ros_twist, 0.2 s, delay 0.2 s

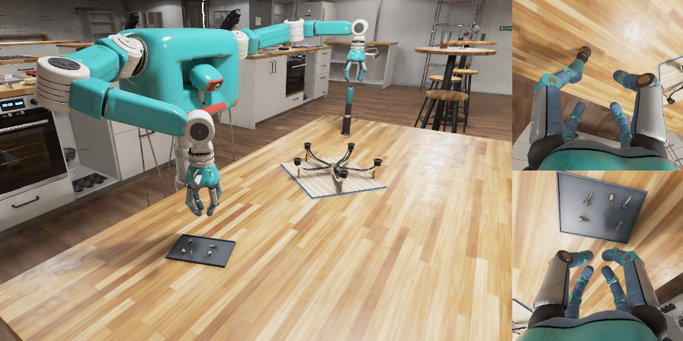R 426 -371 86, 0 0 -100, -97 24 0, 22, tips 0 -18 123, 17 0 123, 0 18 123, -18 0 123. L 438 647 284, -1 -1 -100, 95 -30 0, 62, tips 0 38 123, 38 0 123, 0 -37 123, -37 0 123. Base. Camera 930 -890 512, -51 76 -41, 83 56 0

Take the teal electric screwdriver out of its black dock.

right_twist: {linear: {x: 0.000, y: 0.000, z: 0.000}, angular: {x: 0.00, y: 0.00, z: 0.00}}
right_gripper: {position: 0.022}
right_thumb: {thumb_x: 0.000, thumb_y: 0.000, thumb_z: 0.000}
right_index: {index_x: 0.000, index_y: 0.000, index_z: 0.000}
right_middle: {middle_x: 0.000, middle_y: 0.000, middle_z: 0.000}
right_ring: {ring_x: 0.000, ring_y: 0.000, ring_z: 0.000}
left_twist: {linear: {x: -0.020, y: 0.057, z: -0.007}, angular: {x: 0.00, y: 0.00, z: 0.00}}
left_gripper: {position: 0.062}
left_thumb: {thumb_x: 0.000, thumb_y: 0.000, thumb_z: 0.000}
left_index: {index_x: 0.000, index_y: 0.000, index_z: 0.000}
left_middle: {middle_x: 0.000, middle_y: 0.000, middle_z: 0.000}
left_ring: {ring_x: 0.000, ring_y: 0.000, ring_z: 0.000}
cmd_vel: {linear: {x: 0.000, y: 0.000}, angular: {z: 0.00}}
